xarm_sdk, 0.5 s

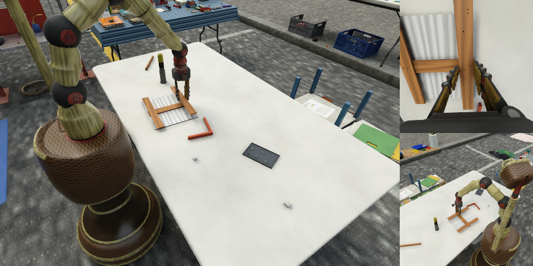R 572 92 66, -1 1 -100, 100 -9 -1, 38. Base. Camera 72 -932 814, 38 63 -68, 85 -52 -1
arm.set_servo_cartesian([571.7, 92.2, 65.9, -179.7, -0.4, 84.7])
arm.set_gripper_position(244)
base.move(0.0, 0.0, 0.0)

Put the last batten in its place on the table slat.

arm.set_servo_cartesian([573.7, 91.1, 50.5, -179.9, 0.1, 84.0])
arm.set_gripper_position(206)
base.move(0.0, -0.1, 0.0)
